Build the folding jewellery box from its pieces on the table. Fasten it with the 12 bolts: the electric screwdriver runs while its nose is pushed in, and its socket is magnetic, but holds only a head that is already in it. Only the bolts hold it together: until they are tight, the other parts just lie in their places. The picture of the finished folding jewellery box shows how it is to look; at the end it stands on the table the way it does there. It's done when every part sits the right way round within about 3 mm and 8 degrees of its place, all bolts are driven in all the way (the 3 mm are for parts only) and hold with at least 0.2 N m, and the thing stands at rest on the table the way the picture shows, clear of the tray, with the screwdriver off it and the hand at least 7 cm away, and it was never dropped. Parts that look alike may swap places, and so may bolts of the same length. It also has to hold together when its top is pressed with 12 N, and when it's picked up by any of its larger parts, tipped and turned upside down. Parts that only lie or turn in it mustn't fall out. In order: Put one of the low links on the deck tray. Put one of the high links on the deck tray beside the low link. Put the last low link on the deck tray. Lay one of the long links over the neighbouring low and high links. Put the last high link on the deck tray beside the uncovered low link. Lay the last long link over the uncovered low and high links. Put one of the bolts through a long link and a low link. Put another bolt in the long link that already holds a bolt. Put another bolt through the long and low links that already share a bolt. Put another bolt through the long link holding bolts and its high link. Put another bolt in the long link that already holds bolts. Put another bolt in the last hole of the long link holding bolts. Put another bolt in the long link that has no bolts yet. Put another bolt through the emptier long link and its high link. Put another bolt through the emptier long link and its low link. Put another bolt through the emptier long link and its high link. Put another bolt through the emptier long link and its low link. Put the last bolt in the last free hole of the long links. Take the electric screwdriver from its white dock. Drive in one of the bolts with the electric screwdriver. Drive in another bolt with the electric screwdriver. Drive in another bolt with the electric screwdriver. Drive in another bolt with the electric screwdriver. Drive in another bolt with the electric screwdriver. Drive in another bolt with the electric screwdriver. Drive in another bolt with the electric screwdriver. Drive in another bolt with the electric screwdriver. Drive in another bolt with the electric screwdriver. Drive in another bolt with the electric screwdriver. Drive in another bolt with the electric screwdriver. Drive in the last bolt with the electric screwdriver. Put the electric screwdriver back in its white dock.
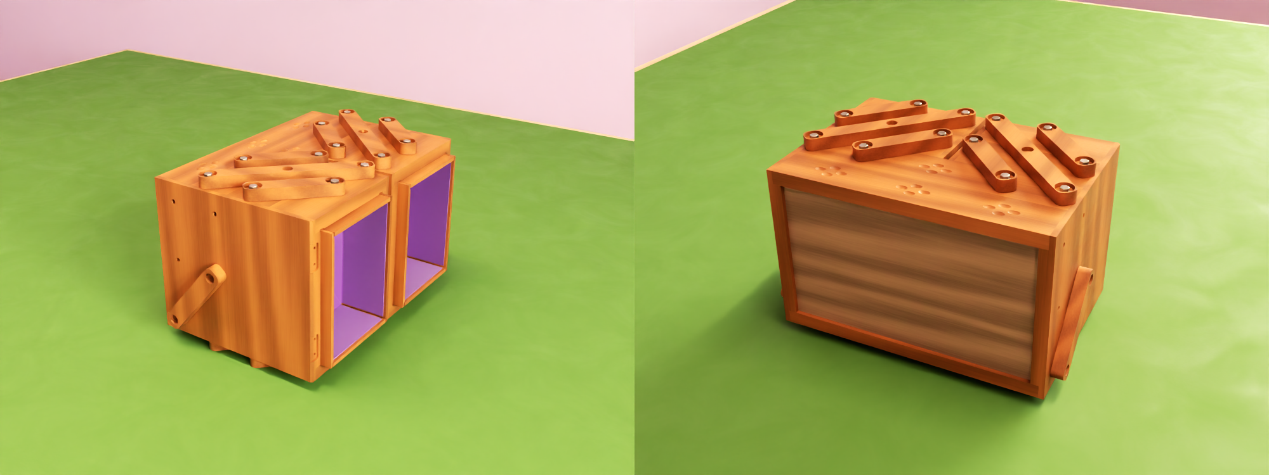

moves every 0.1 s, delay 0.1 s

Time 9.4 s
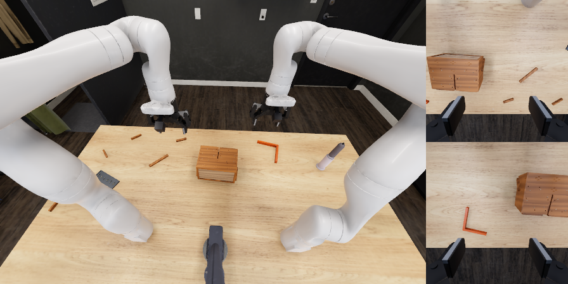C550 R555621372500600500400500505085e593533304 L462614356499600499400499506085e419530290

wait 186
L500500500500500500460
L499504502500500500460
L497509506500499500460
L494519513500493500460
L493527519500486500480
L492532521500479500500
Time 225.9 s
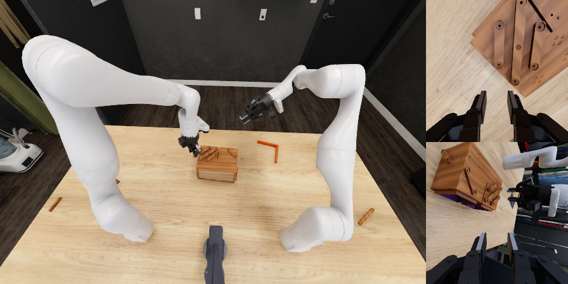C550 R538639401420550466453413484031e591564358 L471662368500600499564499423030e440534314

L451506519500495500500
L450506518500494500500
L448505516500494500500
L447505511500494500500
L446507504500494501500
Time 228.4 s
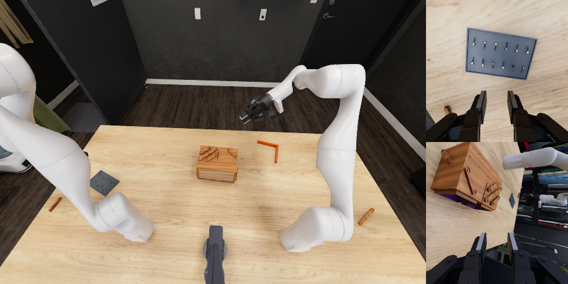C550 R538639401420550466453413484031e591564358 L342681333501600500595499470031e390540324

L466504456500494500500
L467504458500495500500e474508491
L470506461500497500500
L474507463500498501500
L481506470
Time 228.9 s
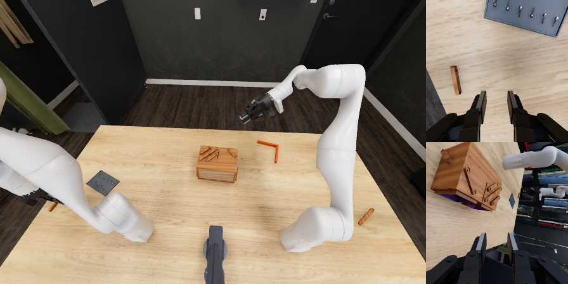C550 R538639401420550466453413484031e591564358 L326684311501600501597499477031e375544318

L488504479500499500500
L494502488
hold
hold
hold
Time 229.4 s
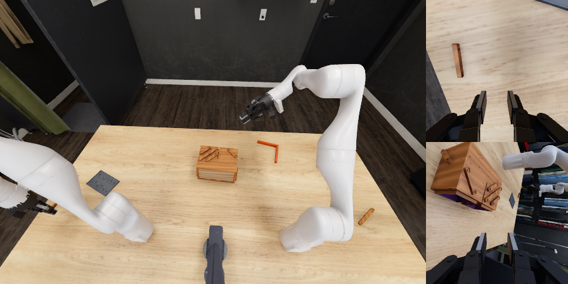C550 R538639401420550466453413484031e591564358 L322685305502600501597499478031e371545315

hold
L500500500
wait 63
L499501501500500500495
L495502503
L488505506
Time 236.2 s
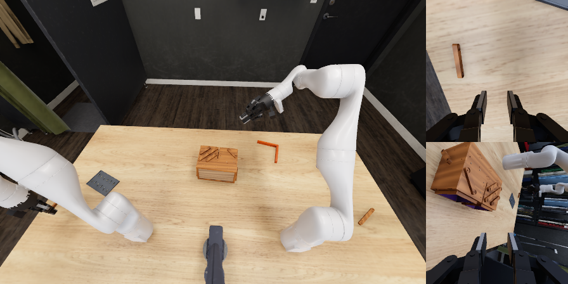C550 R538639401420550466453413484031e591564358 L321686306501600501597499478026e371546315

L478509511500499500500
L470514516
L467520518500499500500
L471524516500499500500
L481524510
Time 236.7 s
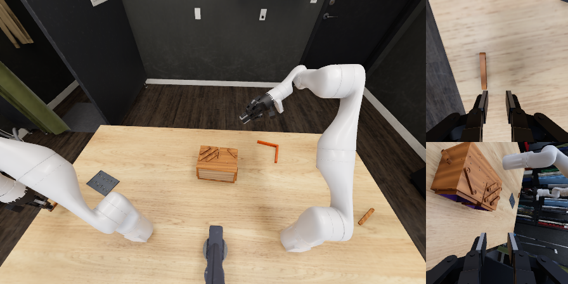C550 R538639401420550466453413484031e591564358 L307694313502600500598498479026e358556322

L490520505
L497515501
L499510500e496505504
hold
hold
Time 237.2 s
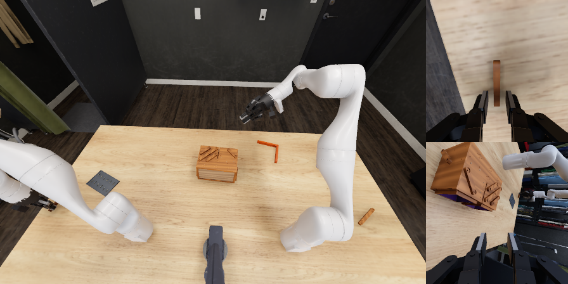C550 R538639401420550466453413484031e591564358 L305701314502600500598498479026e353561324

hold
L500500500500500500474
hold
hold
hold
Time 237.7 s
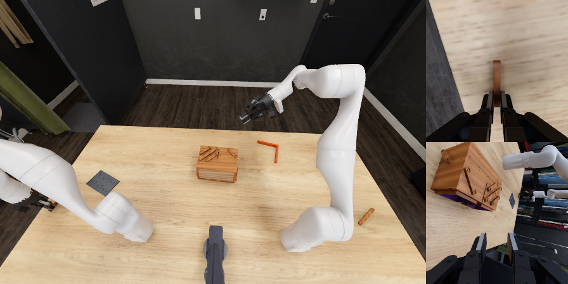C550 R538639401420550466453413484031e591564358 L305701314502600500598499479008e354561324

hold
hold
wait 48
R499500500501500500500 L500498500
R497498499503499501500 L500491500
R494496497506497502500 L503483503
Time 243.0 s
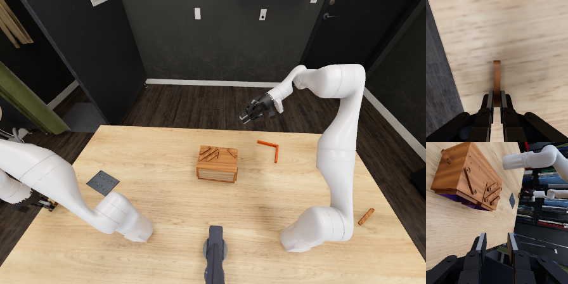C550 R538639401420550467453413483031e591563358 L305701314502600500598499479008e354560324

R493495496512495503500 L512476512
R492495496516492503500 L522474521
R494496497518491504500 L531477529499500498500
R494496497519490504500 L537483533499499496500
R496497498519491504500 L541485536499499495500
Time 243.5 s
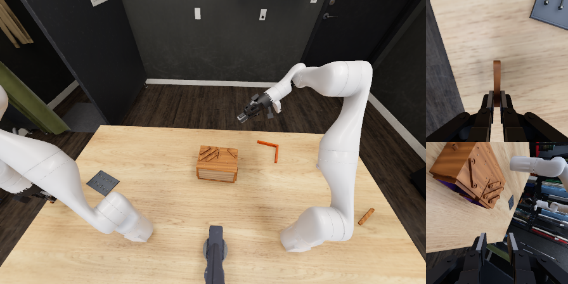C550 R534637399421553470462419456031e590558353 L315689324503600500598497480008e369551328

R495496498518491503500 L540484536500499494500
R497497498518491503500 L542486535499499492500
R496495498518490503500 L543486533499499492500
R496496498518490503500 L545485532500499492500
R496497498517490502500 L547485529500499492500e523493506
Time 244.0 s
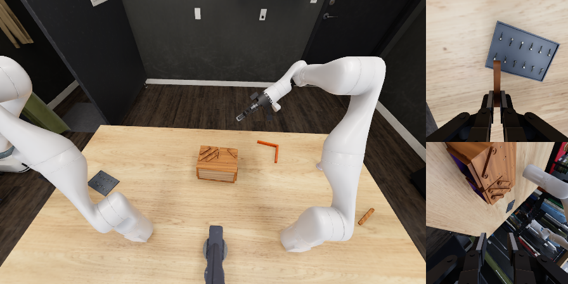C550 R532635398422557475478437426031e590553347 L337681342514599499597486482008e383546333

R496497498517490502500 L549485528499499491500
R495497497518490502500 L549484527499499492500
R496497497518490502500 L548484524499499492500
R496496498518490502500 L548485523499499492500
R496497497518489502500 L549486523500499492500
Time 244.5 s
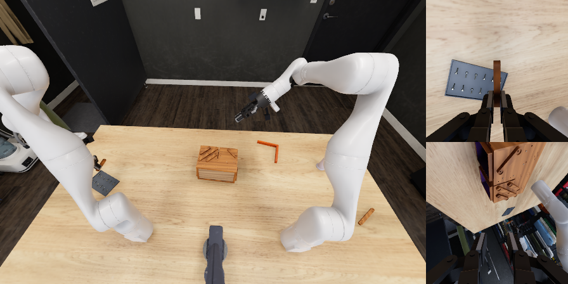C550 R530633397424562480496464407031e590549342 L363672356528596498595472484008e395542333

R495496497518489502500 L550486523500499492500
R495496498518489501500 L552485521499499492500
R495497498517488501500 L553484520499499492500
R495497498517488501500 L553483517499498492500
R495497498518488501500 L552483516499498491500
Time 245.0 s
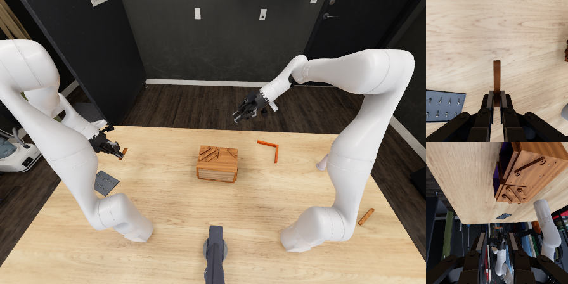C550 R527632396426565484518496402031e590546337 L390664368541591498590459487008e404539331

R495496498518488501500 L551483515499499491500e515496497
R495497498518488500500 L552484515500499492500
R495497497518488500500 L553483514500499492500
R495496497518487500500 L554484513499499492500
R495498498517487499500 L553484513499499492500
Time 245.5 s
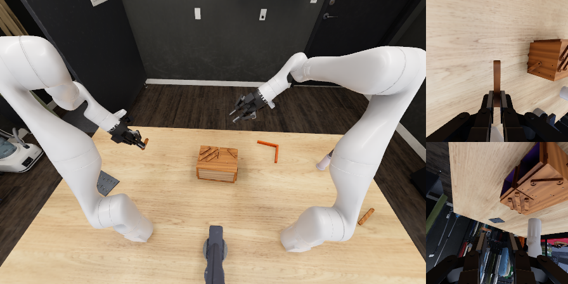C550 R524630394428569490540528413031e590542331 L418655375553584497584447490008e412537328

R495496498517487499500 L552485512499499492500
R494497497517487499500 L551485512499499492500
R495497496517487499500 L552485512499499492500
R495496497518487499500 L553483511500499492500
R495498498517486499500 L554482509500499492500
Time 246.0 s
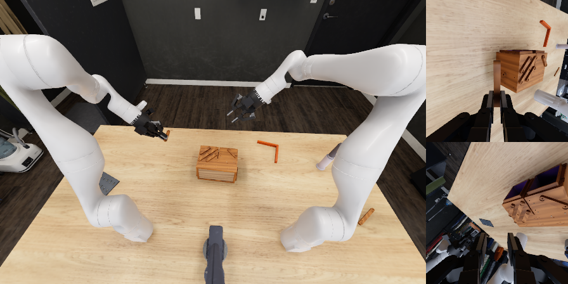C550 R521629393431572495559552438031e590539325 L446647381565576496576435493008e417536327

R496499498517486498500 L553483506499498492500
R495499498517486498500 L553484503499498492500
R494497497517486498500 L554483501499499493500
R494498498516486498500 L555483499500499494500
R491498497516486498500 L555485498500499495500
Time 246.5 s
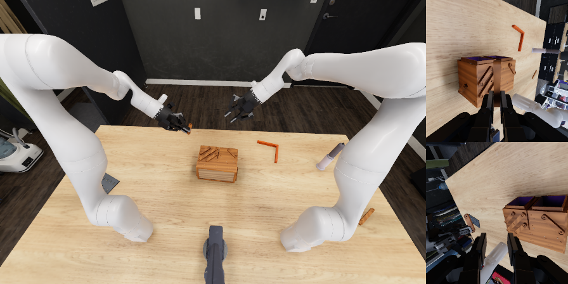C550 R519628392434575500573564474031e590537320 L475638384574567495567426495008e422536325

R489501497514488498500 L553489497500499496500
R487504497509493498500 L546495497e514500498
R487508497 L537501498
R489509498500500500500 L525506499
R493507500 L515508500
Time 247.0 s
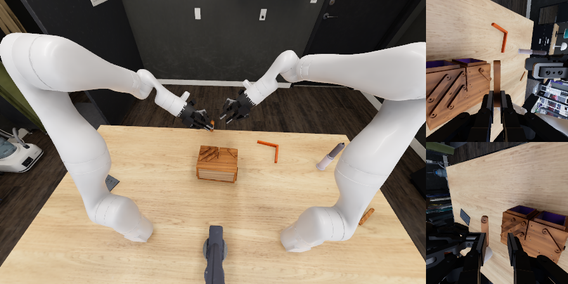C550 R512630391436577503577564496031e588537320 L500635382577564495564423496008e428536325

R497503501
R499501500 L501503500
L499501500
hold
hold
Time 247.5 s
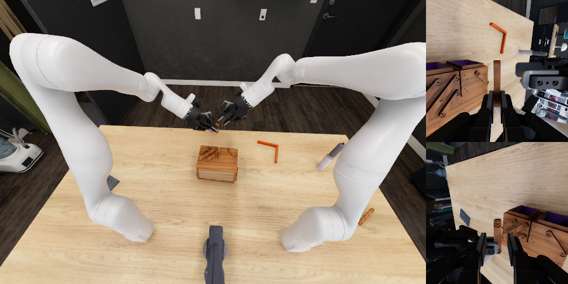C550 R511631391436577503576564495031e588537320 L502637382577564496564423496008e429536325

hold
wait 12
R498503500500500500496
R494507499
R490512498
R488513499
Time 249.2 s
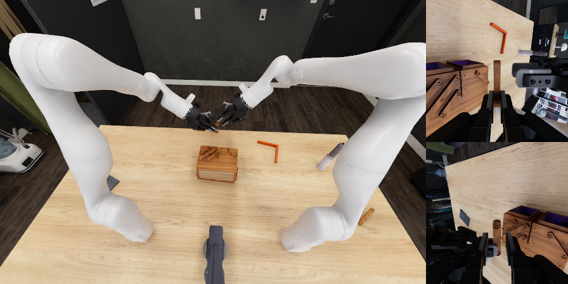C550 R509634390436577503576564495027e587538322 L502637382577564496564423496008e429536325

R489512499
R493508499
R497505499
hold
hold
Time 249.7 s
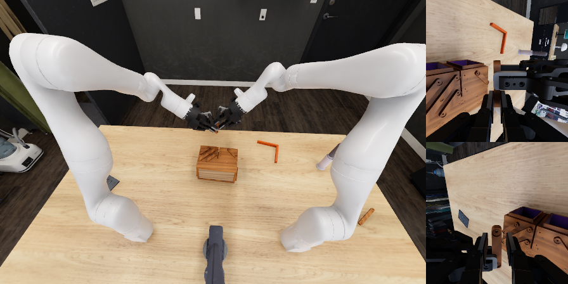C550 R506638390436577503576564495027e586539324 L502637382577564496564423496008e429536325

R500500500500500500473
hold
hold
hold
hold
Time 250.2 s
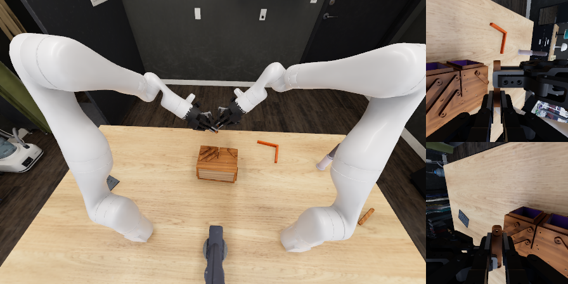C550 R506638390436576503576564495013e586539324 L502637382577564496564423496008e429536325

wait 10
L500500500500500500514
L500500500500500500510
hold
hold
hold
hold
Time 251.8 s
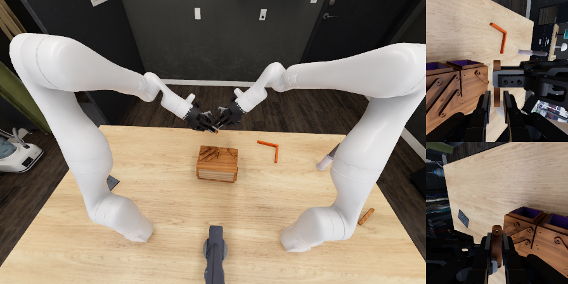C550 R506638390436577503576564495013e586539324 L502637382577564496564423496019e429536325

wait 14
L500499500
L497497500
L492494501500500499540
L489494501501497494540
L488496500501494487540e479501504
L493499498501493484540
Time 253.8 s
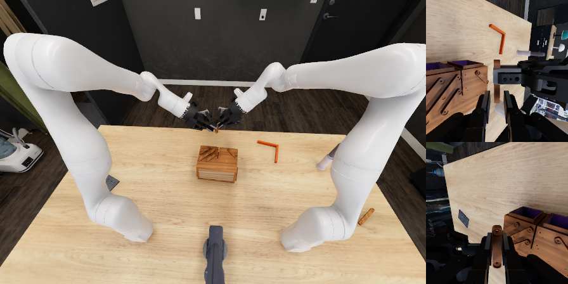C550 R506638390436577503576564495013e586539324 L499634382580559499559420497040e424535325

L497502499502494484535
L501504497502494484500
L499506499501493485500e485512527
L501505498501494485500
L501505499502494484500
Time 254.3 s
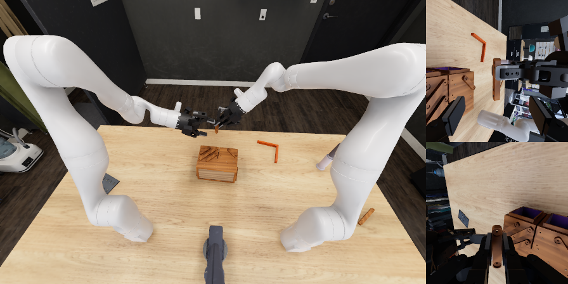C550 R506638390436577503576564495013e586539324 L498636381593535510535406500085e417540336

L501505498502494484500e483525542
L501506499501494485500
L501506499501495486500
L501505499501496490500
hold
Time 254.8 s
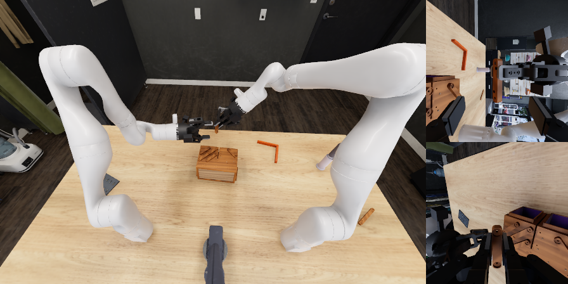C550 R506638390436577503576564495013e586539324 L498639381597510521510401500085e410554357

hold
hold
hold
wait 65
R500501498501498499500 L499500500500500500460
R501504495504495499500 L498500500500500500460
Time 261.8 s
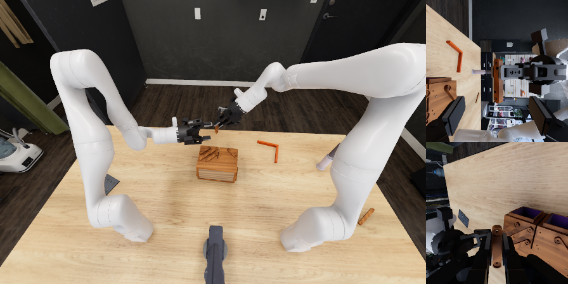C550 R506638390436577503577564496013e586539324 L498639381597508522508400499085e410555358

R502507492508490497500 L495499500500500500460
R504508491513484496500 L491499498500500500460
R503506491516480495500 L486499498500500500474
R503505492516478494500 L482499499
R502504493516478493500 L478499500
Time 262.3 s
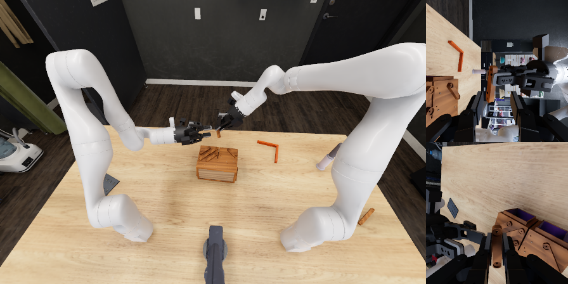C550 R507641385440580503577557529013e587538322 L493638380597508522508400500031e406554356

R502504494515477494500 L473499500
R502505493515477494500 L471499501
R503505494515477494500 L471499502
R503504493514476494500 L472500503
R503505494513476494500 L472500504
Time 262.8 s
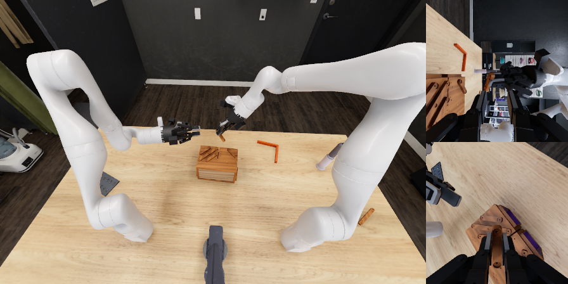C550 R508644382448586503560534572013e586537321 L479638380597508522508400499030e397554353

R503506495513476494500 L474501505
R502506494512476494500 L478502504
R503505494512476494500 L484502503
R502505493512475494500 L489501502
R502506493511475494500 L494501502
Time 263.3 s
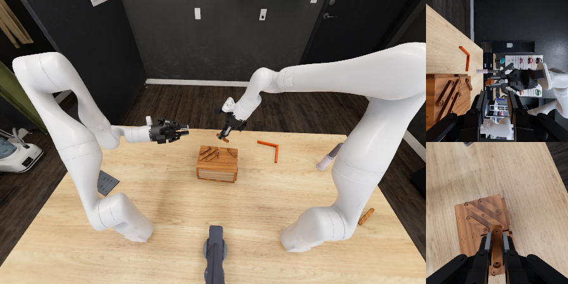C550 R510647379457590502523509597013e586538321 L467638382597508522508400499030e391555352

R502506493510475494500
R502505493510475495500 L500500500
R502504493510474495500
R502505493510474494500
R502505493509474494500
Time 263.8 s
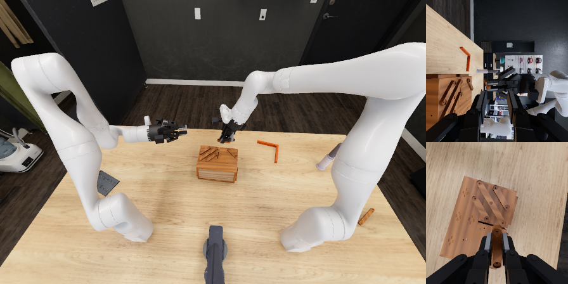C550 R511649375465594502476490597013e586538322 L466639383597507522508400499030e391555352

R502505493508474494500
R502505493507474494500
R501506494507473495500
R501506494507473495500
R503506494506474494500
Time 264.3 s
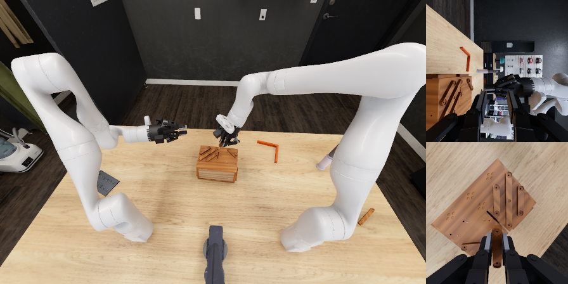C550 R512653371474597501432481571013e586539325 L466639383597507522508400499030e391555352

R502504493506473494500
R503505494505473495500
R503505494505473495500
R503506494504473495500
R502505494504473495500
